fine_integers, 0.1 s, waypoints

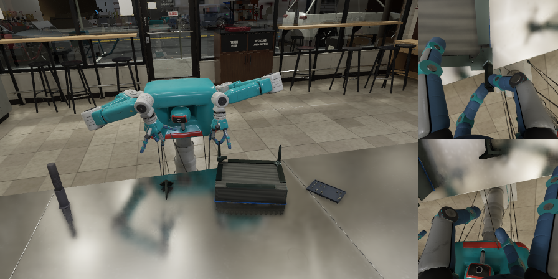R 420 -122 226, -22 19 -96, -84 -53 9, 34, tips 0 -23 123, 94 0 110, 0 24 123, -95 0 110. L 392 164 178, 11 -4 -99, 48 -87 9, 2, tips 0 10 121, 75 0 122, 0 -6 119, -75 0 122. Base. Camera 1565 -39 793, -89 12 -45, 14 99 -3
41962,-12209,22617,-26614,14907,4364,3372,0,-2343,12295,9438,0,11022,0,2369,12300,-9461,0,11003,39220,16402,17843,29688,7708,1542,214,0,955,12099,7532,0,12164,0,-599,11896,-7544,0,12161,0,0,0

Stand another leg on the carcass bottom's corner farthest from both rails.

41960,-12183,22573,-26629,14858,4314,3292,0,-2351,12294,9625,0,10838,0,2332,12296,-9694,0,10775,39248,16366,17105,29568,7682,1891,0,0,-320,11301,7562,0,12233,0,865,10879,-7540,0,12231,3,5,-9
